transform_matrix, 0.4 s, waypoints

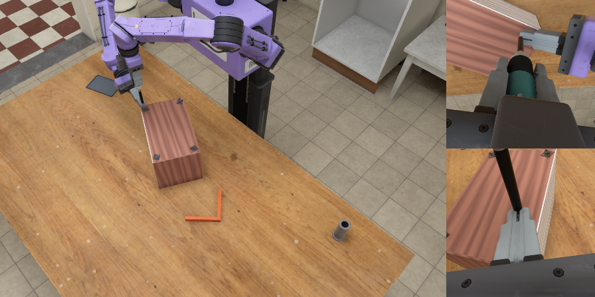R 459 -29 997, 10 91 -40, 99 -11 0, 2. L 462 -16 1134, 0 1 -100, -25 -97 -1, 31. Base. Camera 919 951 2122, -39 -44 -81, -74 67 0
right matrix: 0.048 0.994 0.097 0.459 0.401 -0.108 0.910 -0.029 0.915 -0.004 -0.404 0.997; gripper: 0.002
left matrix: 0.969 -0.248 0.003 0.462 -0.248 -0.969 0.006 -0.016 0.001 -0.006 -1.000 1.134; gripper: 0.031
base: 0.000 0.000 0.000

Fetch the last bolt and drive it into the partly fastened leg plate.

right matrix: 0.048 0.994 0.098 0.459 0.399 -0.109 0.910 -0.029 0.916 -0.005 -0.402 0.997; gripper: 0.001
left matrix: 0.633 -0.774 0.000 0.462 -0.774 -0.633 0.000 -0.017 0.000 0.000 -1.000 1.134; gripper: 0.000
